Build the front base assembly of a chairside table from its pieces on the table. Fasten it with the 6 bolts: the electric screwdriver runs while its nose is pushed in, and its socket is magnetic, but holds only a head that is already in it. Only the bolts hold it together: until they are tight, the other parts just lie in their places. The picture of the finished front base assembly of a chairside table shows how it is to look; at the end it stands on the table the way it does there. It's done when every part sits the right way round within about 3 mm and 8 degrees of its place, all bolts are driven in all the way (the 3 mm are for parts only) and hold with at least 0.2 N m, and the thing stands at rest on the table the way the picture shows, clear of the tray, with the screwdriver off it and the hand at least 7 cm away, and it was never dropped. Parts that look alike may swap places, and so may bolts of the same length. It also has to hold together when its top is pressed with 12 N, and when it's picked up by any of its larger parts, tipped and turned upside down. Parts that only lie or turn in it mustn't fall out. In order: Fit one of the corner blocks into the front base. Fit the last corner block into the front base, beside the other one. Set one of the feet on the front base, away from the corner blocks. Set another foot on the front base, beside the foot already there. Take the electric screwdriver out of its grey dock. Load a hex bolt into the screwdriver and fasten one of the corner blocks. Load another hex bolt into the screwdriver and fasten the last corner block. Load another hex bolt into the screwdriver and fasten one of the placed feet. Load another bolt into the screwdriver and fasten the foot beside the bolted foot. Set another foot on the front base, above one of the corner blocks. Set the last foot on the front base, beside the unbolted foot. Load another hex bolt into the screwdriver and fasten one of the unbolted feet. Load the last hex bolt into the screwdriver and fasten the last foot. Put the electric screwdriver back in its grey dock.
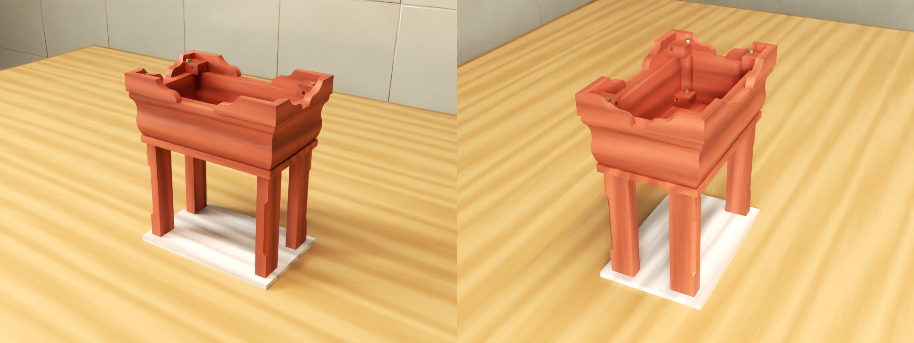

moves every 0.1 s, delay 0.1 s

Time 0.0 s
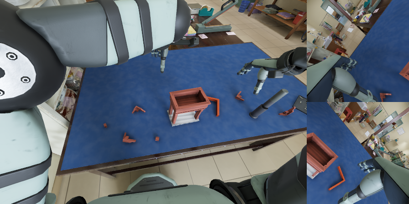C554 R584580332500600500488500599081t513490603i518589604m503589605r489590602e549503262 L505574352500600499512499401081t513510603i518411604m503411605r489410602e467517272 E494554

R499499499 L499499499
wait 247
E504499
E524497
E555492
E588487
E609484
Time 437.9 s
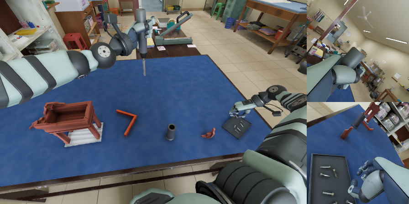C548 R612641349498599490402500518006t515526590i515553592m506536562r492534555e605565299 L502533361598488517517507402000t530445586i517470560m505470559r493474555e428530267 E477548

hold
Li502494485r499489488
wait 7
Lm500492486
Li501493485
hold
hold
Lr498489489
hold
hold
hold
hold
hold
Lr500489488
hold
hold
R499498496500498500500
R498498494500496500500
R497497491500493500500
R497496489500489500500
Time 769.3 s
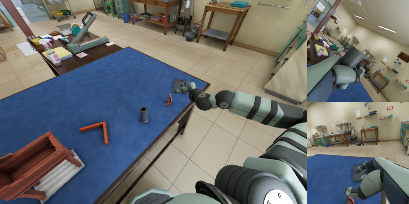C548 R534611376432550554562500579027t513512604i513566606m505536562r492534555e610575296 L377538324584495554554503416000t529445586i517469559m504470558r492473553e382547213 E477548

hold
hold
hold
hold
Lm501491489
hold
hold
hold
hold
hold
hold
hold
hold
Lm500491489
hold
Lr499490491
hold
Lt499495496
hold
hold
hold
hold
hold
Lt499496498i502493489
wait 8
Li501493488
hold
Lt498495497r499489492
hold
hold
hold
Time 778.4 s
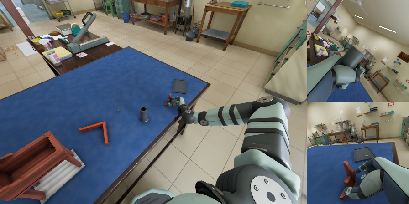C548 R526645382432550554562500579027t513512604i513566606m505536562r492534555e594580313 L377538324584495554554503416000t529445585i517469558m505470558r492473553e382547212 E477548

R496502503 Lt499496498
R498502502t500502500i500498500
R499501500t500505500i500495500
Rt500509500i500494500
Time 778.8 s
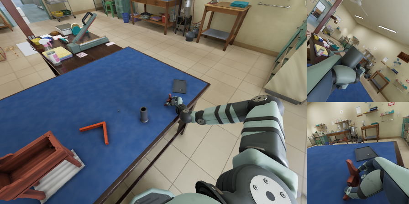C548 R524646383432550554562500579026t513513604i513565606m505536562r492534555e592580315 L377538324584495554554503416000t529445585i517469558m505470558r492473553e382547212 E477548

Rt500505500i500494500
Rt500504500i500494500
Rt500504500
Rt500506499i500493499 Lr498489492
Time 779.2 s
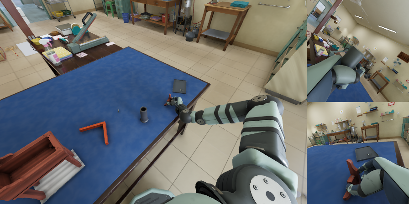C548 R524646383432550554562500579016t513519605i513558606m505536562r492534555e591580315 L377538324584495554554503416000t529445586i517469558m505470558r492473553e382547212 E477548

Rt501517495i502483494m500500498r500500498 Lt498495497
Rt502525491i504475490m500500497
Rt502521493i504479492r500500497
Rt502519494i503481493m500500497
Rt502517495i502482494r500500498
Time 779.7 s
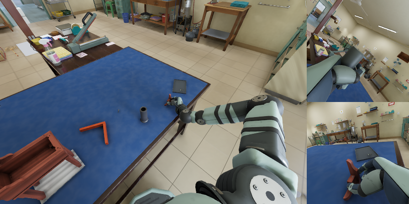C548 R524646383432550554562500579012t513522604i514556605m505537560r492534553e592580315 L377538324584495554554503416000t529445586i517469558m505470558r492473553e382547212 E477548

Rt501516495i501484494m500500497r500500498 Lr500490492
Rt501513496i502486496r500500498
Rt501511497i502489497m500500497r500500498
Rt501511497i502490497r500500498
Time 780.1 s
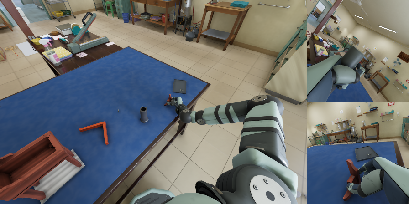C548 R524646383432550554562500579013t513521604i513556605m505537556r492534550e592580315 L377538324584495554554503416000t529445586i517469558m505470558r492473553e382547212 E477548

Ri502489497m500500498r500501498
Rt501513497i501487496m500501498e481476514 Lr499490491
Rt501515496i502484495
R501498500500500500500t501517495i502482494r500501499
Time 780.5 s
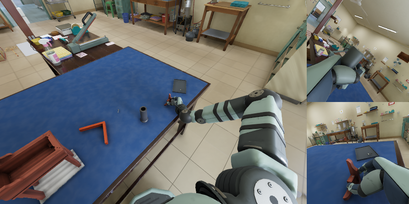C548 R524645383432550554562500579013t513521604i513556605m505537554r492535548e588575318 L377537324584495554554503416000t529445586i517469558m505470558r492473553e382546212 E477548

hold
R502499499i503483494
Ri503484495r500501499
Rt501516495
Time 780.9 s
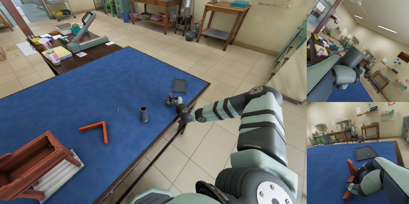C548 R524645383432550554562500579013t513521604i513556605m505538553r492535547e587573318 L377537324584495554554503416000t529445586i517469558m505470558r492473553e382546212 E477548

hold
hold
Rt501516496
hold
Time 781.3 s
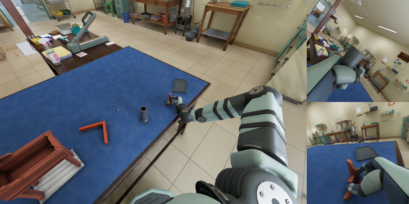C548 R524645383432550554562500579013t513522604i513556605m505538553r492536546e587573318 L377537324584495554554503416000t529445586i517469558m505470558r492473553e382546212 E477548

hold
Ri502485495
Rt502515496
Rt502514496i502486496 Lr499489492
hold
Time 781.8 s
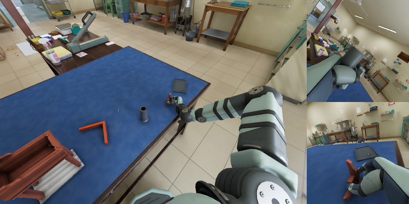C548 R524645383432550554562500579013t512522604i513556605m505538553r492536546e587573318 L377537324584495554554503416000t529445586i517469558m505470558r492473553e382546212 E477548

Rt501513496i501487496
hold
Rt501514496i501486495 Li502493489
Rt501515496i502485495
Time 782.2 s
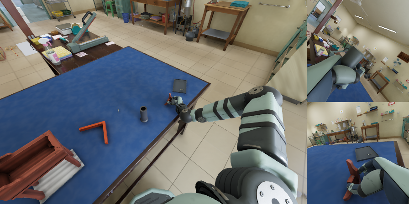C548 R524645383432550554562500579013t513521604i513556605m505538553r492536546e587573318 L377537324584495554554503416000t529445586i517469558m505470558r492473553e382546212 E477548

Rt502516496i503484495
Rt502519494i503482494 Lt499498499
R501496499 Lt500499500
R500491499
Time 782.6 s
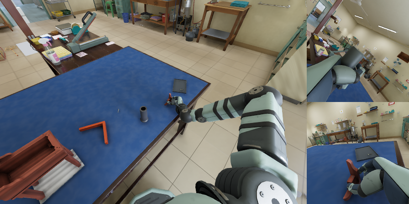C548 R524645383432550554562500579013t513522604i513556605m505538553r492536546e587573318 L377537324584495554554503416000t529445586i517469559m505470558r492473553e382546212 E477548

R498483499 Lt500499499
R496476499500499499500t502517495 Li501493488
R490470498501496495500i503483494
R483465496501493490500t501516496i502484495 Lt499498499
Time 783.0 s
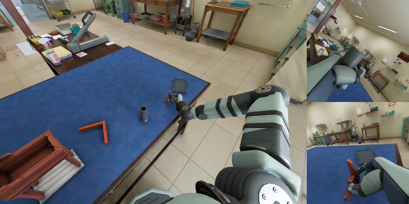C548 R523638383432550553561500579013t513522604i513556605m505538553r492536546e590570316 L377537324584495554554503416000t530447586i517469559m505470558r492473553e382546212 E477548

R479464496501490485500t501515496i502485495 Lt498498499
R478465497502487482500
R478469497502486480500t501514496i502486496 Lt498497498
R478473497502485479500i502487496
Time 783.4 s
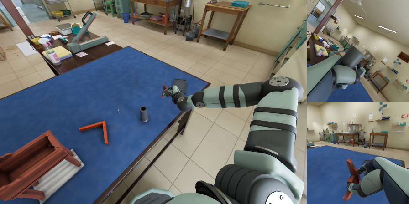C548 R514623382436563545547486587013t513521604i512556605m505538553r492536546e589561315 L377537324584495554554503416000t529447586i517469558m505470558r492473553e382546212 E477548

R478476497502485479500
R479477497502486479500i503486496 Lt499497498
R479478497502486479500t501515496i503485496e476476503 Lt499496498r499490491
R479480496502485479500i503484495
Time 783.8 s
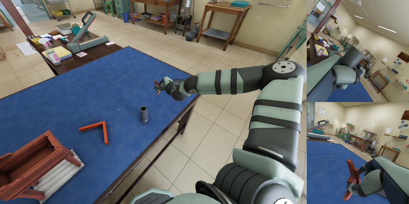C548 R505613380450580535520472594013t513522604i513556605m505538553r492536546e581548316 L377537324584495554554503416000t529446586i517469558m505470558r492473553e382546212 E477548

R479482496502485479500t501516496
R479482497502486479500i501484495
R478482497502486479500t502515496
R477482496502485480500i501485495
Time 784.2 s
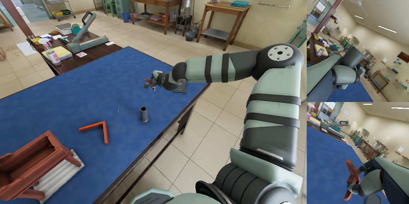C548 R496606379471591529488467594013t512522604i514556605m505538553r492536546e569539316 L377538324584495554554503416000t529446586i517469558m505470558r492473553e382547212 E477548

R478482496502485480500t502514496i502486496 Lt499496497
R480483496502486479500t501513496i502487496
R480484496502486479500t501512497i502488497
R479486496502485479500 Lt498495498
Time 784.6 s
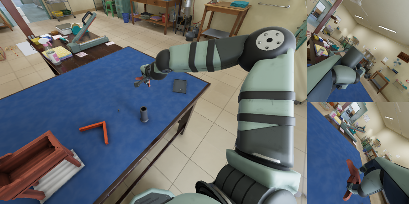C548 R486598377495596528458473587013t513521604i513556605m505538553r492536546e556530313 L377538324584495554554503416000t529446586i517469558m505470558r492473553e382547212 E477548

R478485496502485480500i502487496
R478483495502486480500
R479483495502487481500i502488496
R479484495502488483500t501513497 Lt498495496
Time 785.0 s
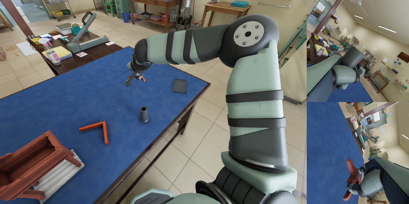C548 R477592376519593533433487574013t513521604i513556605m505538553r492536546e541525309 L377538324584495554554503416000t529446586i517469559m505470558r492473553e382547212 E477548

R482486496501491488500t501514496i502487496
R487488497501495494500t501517495i502484495 Lr499489492
R494492498501498498500t501518495
Rt502519494i503482494
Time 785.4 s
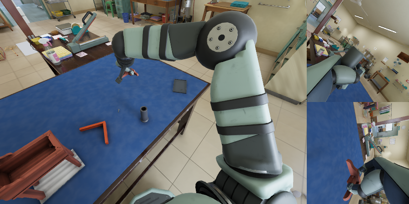C548 R469586374531587538423500563013t513521604i513556605m505538553r492536546e530523304 L377538324584495554554503416000t529445585i517469558m505470558r492473553e383546212 E477548

Rt502518495
Ri503483495
hold
Rt502517495
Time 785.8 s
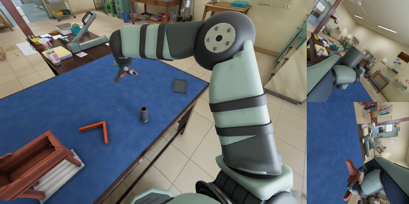C548 R469585374531587539422500563013t512522604i514556605m505538553r492536546e529523304 L377537324584495554554503416000t529445585i517469559m505470558r492473553e382546212 E477548

Rt501515496i501485495 Lt499496497 B499502500
Rt501514497i501486496 Li501493488 B496508500
Rt501512497i501487496 B492516500
Rt501512497i501488497 B488525500
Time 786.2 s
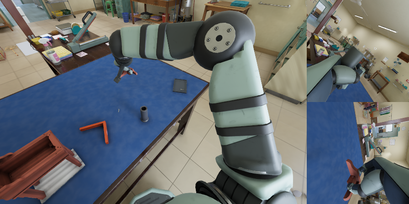C548 R468585374531587539422500563013t512522604i513556605m505538553r492536546e528523303 L377537323584495554554503416000t529445585i517469559m505470558r492473553e382546211 E477548

Rt501510497i501490497 B485534500
Rt501509498i501491498 B481541500
Rt501508498i502492498 B478546500
Rt501510498i502491498 Lt499496498 B476551500
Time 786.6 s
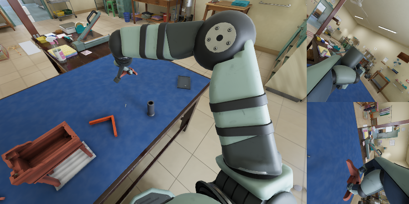C548 R468585374531587539422500563013t512521604i512556605m505538553r492536546e528523303 L377537323584495554554503416000t529445585i516469559m505470558r492473553e382547211 E477548

B474556500
Rt501511497i501489497 B473559500
B472560500
B472560500
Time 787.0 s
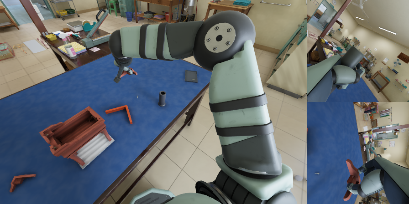C548 R468585374531587539422500563013t512521604i513556605m505538553r492536546e528523303 L377537323584495554554503416000t529445586i516469559m505470558r492473553e382547212 E477548

B473559500
Rt501512497i502488496 B474556500
Ri502487496 B475552500
Rt501513497 B477548500
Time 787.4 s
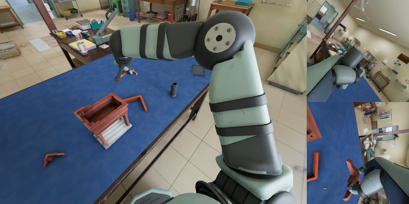C548 R469585374531587539422500563013t513521604i513556605m505538553r492536546e529523304 L377538324584495554554503416000t529445586i516469559m505470558r492473553e383546213 E477548

Rt501516496i502485496 B481542500
Rt501517495i502484495 B484535500
B487527500
R503500501499500500500t502514496i503485495 Lt498495497r499490491 B491519500
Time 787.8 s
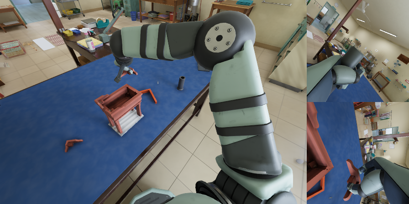C548 R469585375531587539422500563013t512522604i512556605m505538553r492536546e530523305 L377538324584494554554503416000t529445586i516469559m505470558r492473553e383546213 E477548

Rt501513497i502487496 B495510500
Rt501512497
hold
Ri502488497 Li502493488
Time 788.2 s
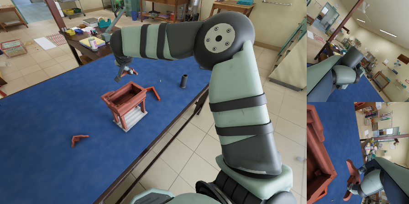C548 R469585375532587538422500563013t512521604i513556605m505538553r492536546e529523305 L378538324584495554554503416000t529445586i516469558m505470558r492473553e383546213 E477548

Rt501512497
hold
Rt501511497i502489497
Lt500499499
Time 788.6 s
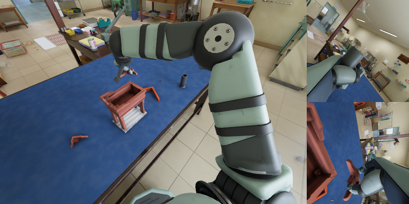C548 R469585374532587538422500563013t512521604i513556605m505538553r492536546e528523304 L377538324584495554554503416000t529445586i517469558m505470558r492473553e382547212 E477548

Rt501510498
Rt501511498i501488497 Lt500499500
Rt501513497i501487496
Lt499498499
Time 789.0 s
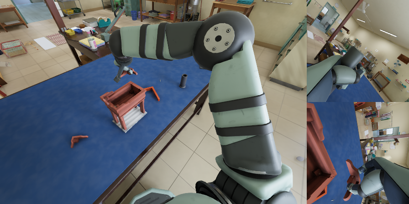C548 R469585374532587538422500563013t512521604i513556605m505538553r492536546e528523304 L377537324584495554554503416000t530446586i517469558m505470558r492473553e382546212 E477548

Rt501511497i501489497
Rt501510498i501491498
Lt498497498i501493488
Rt501509498i502491498
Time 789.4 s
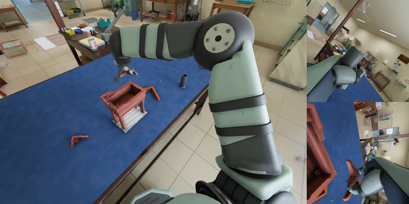C548 R469585374532587538422500563013t512521604i512556605m505538553r492536546e529523304 L377538324584495554554503416000t530447586i517469558m505470558r492473553e382546212 E477548

Rt501508498i502492498 Lr500489492
Rt500507498i501493498r500500501 Lt498497498
Lt499496498
Rt501508498i501492498
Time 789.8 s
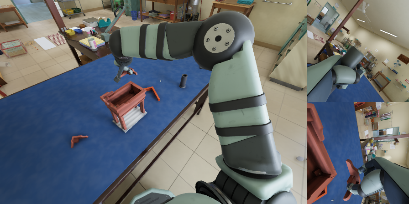C548 R469585374532587538422500563014t512521604i513556605m505538553r492536547e528523304 L377538324584495554554503416000t529446586i517469558m505470558r493473553e382546212 E477548

Rt502513497i502488497
Rt502517496i502484495 Lt498496497
Lm501491490
Rt501516496 Lr499490492
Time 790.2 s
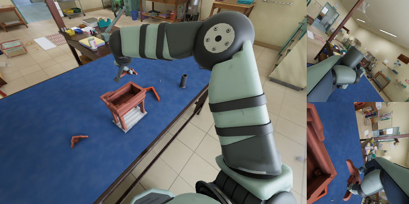C548 R469585374532587538422500563013t513522604i513556605m505538553r492536547e528523304 L377538324584495554554503416000t529446586i517469558m505470558r493473553e382546212 E477548

Rt501514496i502486496
Rt501512497i502488497r500500499 Lm500491490
Rt501510497i502490497
Rt501509498i502491498 Lt499496498r498490492
Rt500508498
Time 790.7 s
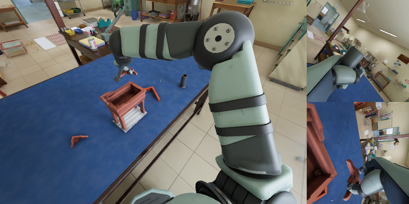C548 R469585374532587538422500563013t513521604i513556605m505538553r492536547e529523304 L377538324584495554554503416000t529445585i517469558m505470558r493473553e382546212 E477548

Rt500511497i501489497
hold
hold
Rt502511498i502488497 Lt499495497
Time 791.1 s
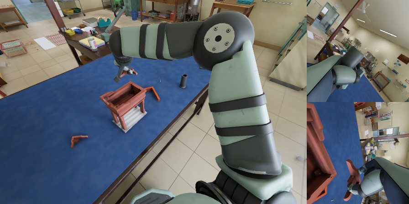C548 R469585374532587538422500563013t512521604i512556605m505538553r492536546e529523304 L377538324584495554554503416000t529446586i517469558m505470558r492473553e382546212 E477548

hold
Lm500491489r500490491
Rt501511497i502489497
Rt500510497i501491497
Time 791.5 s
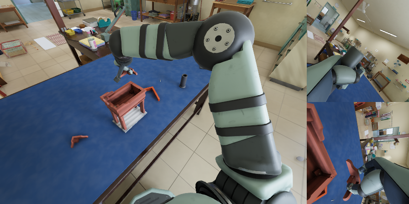C548 R469585374532587538422500563013t513521605i513556605m505538553r492536546e529523304 L377538324584495554554503416000t529445586i517469558m505470558r492473553e382546212 E477548

Rt500509498i501492498 Lt498495497
Lm499491490
Rt501513497i501487497
Rt502515496i502485495
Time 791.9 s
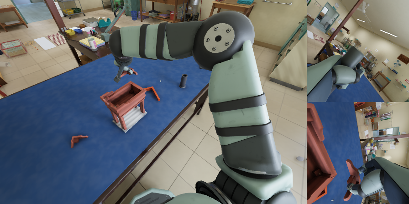C548 R469585374532587538422500563013t512521604i513556605m505538553r492536546e528523304 L377538324584495554554503416000t529445586i517469558m504470558r492473553e382546212 E477548

Ri502485496
Rt501513497i502487496 Lr499489492
Ri502488497 Lt498495496
Rt501512497 Lm501491489
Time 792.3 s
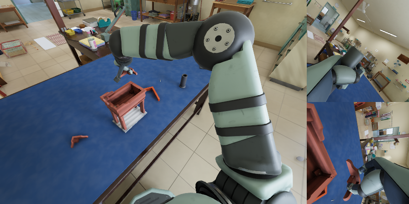C548 R469585374532587538422500563013t513521604i513556605m505538553r492536546e529523304 L377538324584495554554503416000t529445586i517469558m504470558r492473553e382546212 E477548

Rt501511497i501489497
Rt501510498i501490497
Rt501509498
Ri501491498
